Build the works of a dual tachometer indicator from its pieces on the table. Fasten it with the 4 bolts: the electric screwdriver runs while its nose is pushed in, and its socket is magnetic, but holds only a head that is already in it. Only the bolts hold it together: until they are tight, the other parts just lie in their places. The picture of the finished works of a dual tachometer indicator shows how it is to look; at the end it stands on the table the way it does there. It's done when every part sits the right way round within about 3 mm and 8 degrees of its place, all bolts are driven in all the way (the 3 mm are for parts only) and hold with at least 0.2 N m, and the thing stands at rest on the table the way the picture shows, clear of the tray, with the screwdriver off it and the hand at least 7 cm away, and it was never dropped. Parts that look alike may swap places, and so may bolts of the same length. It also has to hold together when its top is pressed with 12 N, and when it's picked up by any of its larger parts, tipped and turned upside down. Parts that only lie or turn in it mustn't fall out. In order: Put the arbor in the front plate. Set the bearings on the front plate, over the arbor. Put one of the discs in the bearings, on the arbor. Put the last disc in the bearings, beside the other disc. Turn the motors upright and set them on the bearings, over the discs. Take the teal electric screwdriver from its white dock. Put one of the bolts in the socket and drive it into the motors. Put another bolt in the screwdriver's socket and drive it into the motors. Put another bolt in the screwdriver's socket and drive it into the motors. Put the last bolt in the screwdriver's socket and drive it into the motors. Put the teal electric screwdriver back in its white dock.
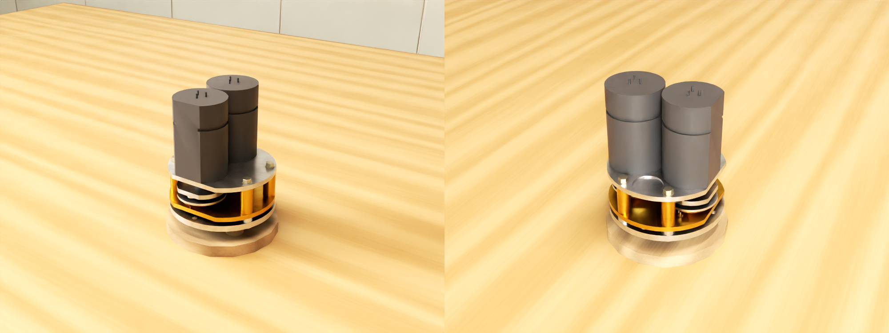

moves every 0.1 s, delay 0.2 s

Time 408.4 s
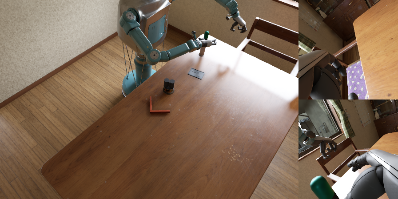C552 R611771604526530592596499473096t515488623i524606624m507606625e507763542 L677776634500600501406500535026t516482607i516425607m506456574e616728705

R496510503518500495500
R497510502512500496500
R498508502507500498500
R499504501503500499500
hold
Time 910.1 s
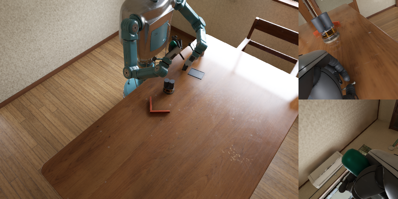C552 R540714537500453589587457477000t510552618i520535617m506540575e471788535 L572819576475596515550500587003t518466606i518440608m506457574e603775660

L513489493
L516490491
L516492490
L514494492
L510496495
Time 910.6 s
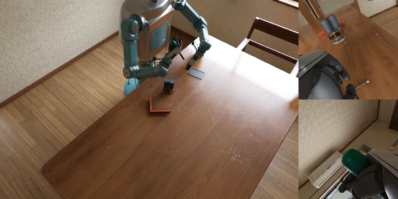C552 R540714537500453589587457477000t510552618i520535617m506540575e471788535 L579814572475596515550500587003t518466606i518440608m506457574e605772655

L506498497
hold
hold
L500500500
hold
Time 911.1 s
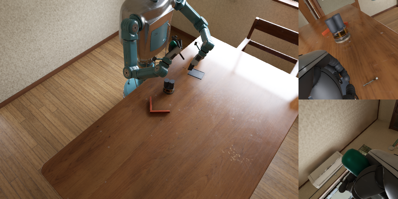C552 R540714537500453589587457477000t510552618i520534616m506540575e471788535 L581813570475596515550500587003t518466606i518440608m506457574e606771654

hold
Ri503488491
hold
hold
Ri502490493
hold
Ri502490494
hold
Ri502489493
Ri503488491
hold
hold
Ri502490494
hold
hold
Ri503488491
hold
Rt509519490
Ri502490494
Ri502491494
hold
Ri503489492
hold
Ri502490493
hold
hold
Ri502490494
hold
hold
Ri503488492
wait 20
Rt510519490
hold
hold
hold
hold
hold
hold
hold
hold
hold
hold
hold
Li500501500
L498501502500501500500t500499500i500502499
L495503504t500497499i500504498m500500498
L490505507501502499500t500500501i499500500m500500499
L486507509502503498500i500500501m500500501
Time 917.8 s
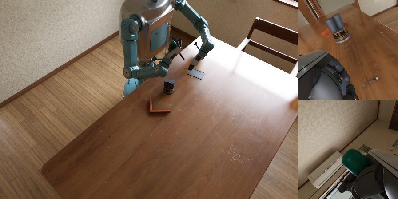C552 R540714537500453589587457477000t510552618i520535617m506540575e471788535 L581813570475596515550500586002t518466606i518441608m506457574e606772654

L484509510503504498500t500501501i500499501
L484510510503503499500
L488510507502502499500
L493509504
L497506502500501500500
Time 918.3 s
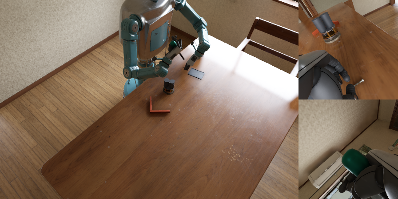C552 R540714537500453589587457477000t510552618i520535617m506540575e471788535 L574818575478596520554495584001t518465607i518441608m506457574e604774656

L499504501
hold
L500501500
hold
hold
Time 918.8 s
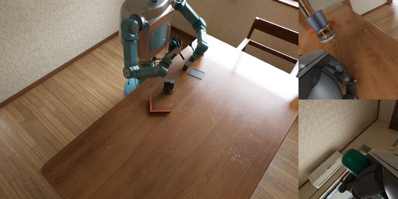C552 R540714537500453589587457477000t510552618i520535617m506540575e471788535 L573820576479596520555495583001t518465607i518441608m506457574e604774656

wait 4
L500502500
L499504501
L499506501
hold
L500504501i499499501
hold
L500503501t500499500i500500501
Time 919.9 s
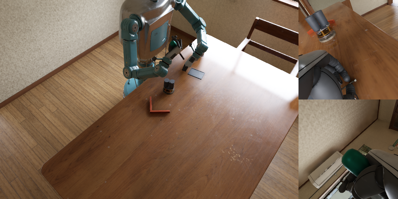C552 R540714537500453589587457477000t510552618i520535617m506540575e471788535 L573820576479596520555495583001t518465606i518442607m506457574e603774656

Ri503488491 Lt500496498i500503499m500500498
Lt500492497i501506498m500500497
Lt501492496i501507497m500500497
Ri502490493 Lm500500497
Li501504499m500500497
L500502501t500496499m500500497
L500503501i501505498m500500497
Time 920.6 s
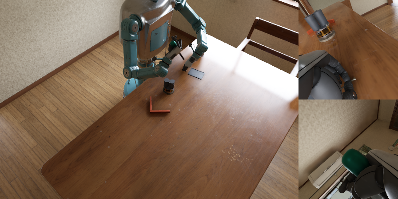C552 R540714537500453589587457477000t510552618i520534616m506540575e471788535 L573821576479596520555495583000t518459604i519446605m506457570e603775656

Lt500494498m500500497
Li500505498m500500497
Lm500500497
Ri502490494 Lm500499498
hold
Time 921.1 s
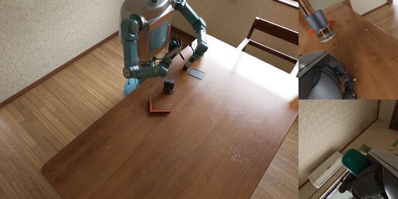C552 R540714537500454589587457477000t510552618i520534616m506540575e471788535 L572821576479596520555495583000t518459604i519446606m506457565e603775656

Ri502490493 Lm500499499
Ri503488491 Lm500499499
Ri503488492
Ri502490493
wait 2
Le491508500
Lt500496498i501504498
L500502501t500497499i500503499
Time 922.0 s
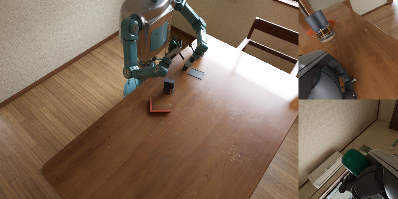C552 R540714537500454589587457477000t510552618i520534616m506540575e471788535 L573821576479596520555495583000t518459605i519446606m506455563e602776656

L500499501t500498499i500502499
L500495502t500499500i500502500
L501491501
Ri502490494 L500489500
L500490500m500500501
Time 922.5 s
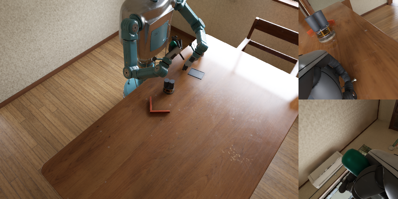C552 R540714537500453589587457477000t510552618i520534616m506540575e471788535 L573819576479596520555495583000t518460605i519446607m506455563e602776656

Ri502490493 L500492500
Ri503489492 L500495500m500500502
L500498500
Ri502490493
Ri502491494 Lm500500501
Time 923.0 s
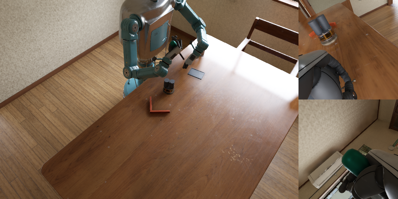C552 R540714537500453589587457477000t510552618i520534616m506540575e471788535 L573815576479596520555495583000t518460605i519446607m506455564e603775656

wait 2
Lm500500501
L500498499500498501500
L500495498500496503500
L499491497499493507500
L498488495498489511500
R502500502 L498485492498485514500
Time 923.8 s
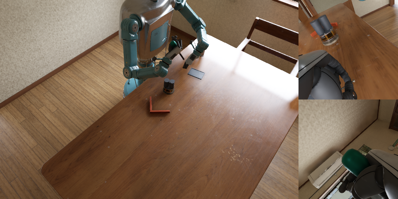C552 R540714537500453589587457477000t510552618i520534616m506541575e471788535 L573814575475595519552496585000t518460605i519446607m506456566e603775657

R504501505 L498483491498482516500
R509504510 L500481492498481517500
R514506517 L502480494498481517500t500499500
R521509524 L506480495498482517500
R527511530 L509481496498482517500
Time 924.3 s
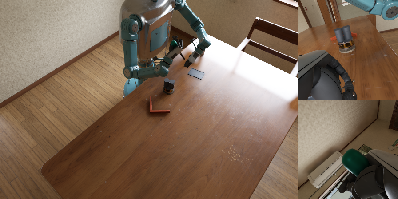C552 R543716540500453589587456477000t510552618i520534616m506541575e473789538 L571805571448585504524510596000t518460605i519446607m506456566e600778663

R529512533 L513481497499481518500
R529512534 L515481497499481518500
R528512533 L518481499498482518500
R528512533e514503514 L520482502498482518500
R526511531e510501506 L523482505499482518500
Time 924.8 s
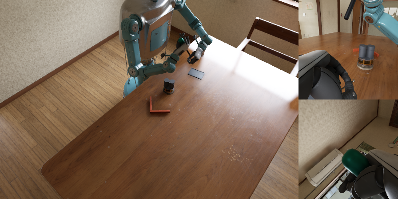C552 R557722556499453588587456477000t510552618i520534616m506541575e481792547 L576794568426565481487515598000t518460605i519446607m506456566e596781672

R523511527 L525481507499482517500
R517508519 L524483507498483516500
R512505513t510520489 L521485507498485514500
R506502507 L516489505499489511500
R502501503 L511493503499493507500
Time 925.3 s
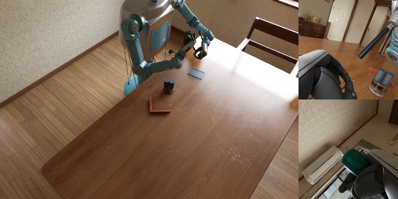C552 R568727569500453588587456477000t510552618i520534616m506541575e487793552 L588784570420540455454508588000t518460605i519446607m506456566e593781682

L505497501
L502499500500499501500
hold
L500500500
hold
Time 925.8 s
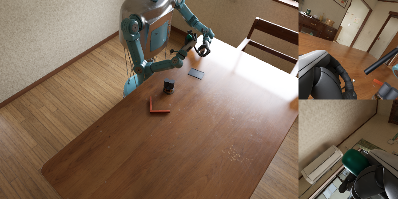C552 R569728570500453589587457477000t510552618i520534616m506541575e487793552 L592781571422532447445504584000t518460605i519446607m506456566e592781683

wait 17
Ri502491495
L500500500500501501500
Ri502491494 L499499500501504502500
Ri503489492 L499499499503508504500
L499499498505513506500
Ri502491494 L499498498506516508500
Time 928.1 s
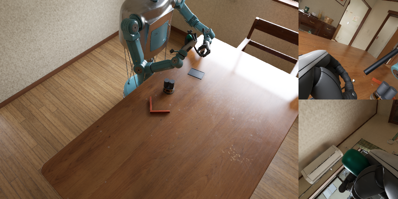C552 R569728570500454589587457477000t510552618i520534617m506541575e487793552 L591781571418531452450501587000t518460605i519446607m506456566e594781681

L499498498506517508500
L499498497506517508500
L499498497506517508500
L498499497506517508500
L498499497506516508500
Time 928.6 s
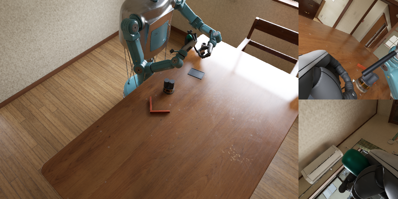C552 R569728570500453589587457477000t510552618i520534617m506541575e487793552 L590779571404521482479486597000t518460605i519446607m506456566e601778667

L498499497505515507500
L498499498504513506500
L498499499503509504500
hold
L500500500501501500500
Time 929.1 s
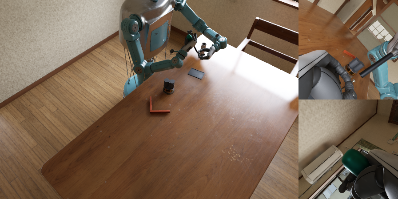C552 R569728570500453589587457477000t510552618i520534617m506541575e487793552 L589779571401510507505477597000t518460605i519446607m506456566e604774654

L500500500
hold
hold
hold
hold
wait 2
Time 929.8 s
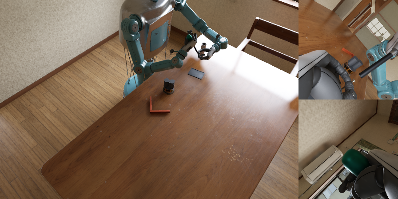C552 R569728570500454589587457477000t510552618i520534617m506541575e487793552 L589779571401510508506476597000t518460605i519446607m506456566e604773653

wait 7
L500500500499500501500t500498499i501503498
L499497499496500506500t500496498i501505497
L497493498493500510500t500495498m500500499
L497493497495500509500m500500498
L498495498i501505497
L498497499m500499498
hold
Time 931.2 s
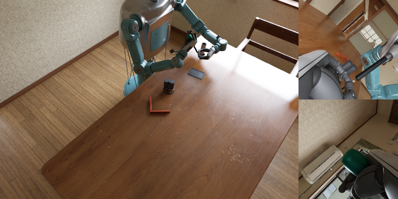C552 R569728570500453589587457477000t510552618i520534617m506541575e487793552 L588776570400499508508484598000t518459606i519447607m506456564e601776651

hold
L499500499
L498500499
hold
L498500500
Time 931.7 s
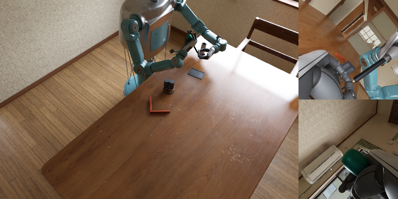C552 R569728570500454589587457477000t510552618i520534617m506541575e487793552 L588775569400499508508483598000t518459606i519447607m506455563e601776651

hold
L499500500502500496500
L500499500504500492500
L501498500505500490500
L502498501506500489500
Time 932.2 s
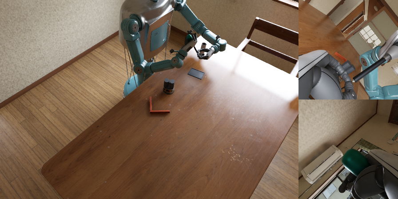C552 R569728570500454589587457477000t510552618i520534617m506541575e487793552 L587776569400502508507481598000t518459606i519447607m506455563e602775652

L502497501506500489500
L501498501506500490500
L501498501501495492500
L501499501495488493500
L500499502492484494500
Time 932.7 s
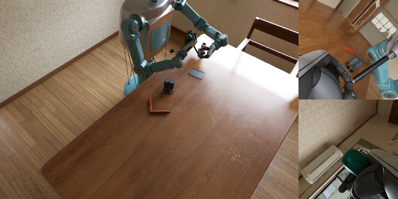C552 R569728570500454589587457477000t510552618i520534617m506541575e487793552 L588775570402520508502471596000t517459606i519447607m506455563e606771655

L500499502492483495500e493509533
L499499501491483495500
L499499502491484494500
L499499502491484494500
L499500501492484495500
